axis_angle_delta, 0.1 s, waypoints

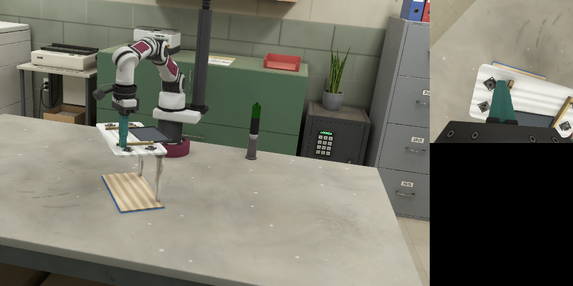R 540 4 207, 0 0 -100, -69 -72 1, 0. Camera 1778 473 669, -94 -15 -32, -19 98 9

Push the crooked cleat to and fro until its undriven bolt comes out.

position: -0.1 0.0 0.0; rotation: -0.76 0.10 -0.64 0.6; gripper: 2.8
